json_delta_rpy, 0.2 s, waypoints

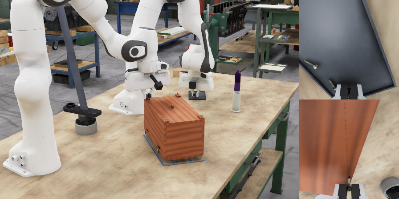R 291 56 200, 0 0 -100, -54 -84 -1, 6. L 249 676 22, 0 -2 -100, 100 -7 0, 2. Camera 1131 -1455 757, -46 83 -32, 88 48 -1

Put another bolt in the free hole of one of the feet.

{"right": {"position": {"x": 0.0, "y": -0.1, "z": -2.0}, "rotation": {"roll": 0.5, "pitch": -0.1, "yaw": 0.0}, "grip": 0.00}, "left": {"position": {"x": 6.0, "y": -8.7, "z": 16.0}, "rotation": {"roll": -4.1, "pitch": -0.1, "yaw": 0.0}, "grip": 0.00}}
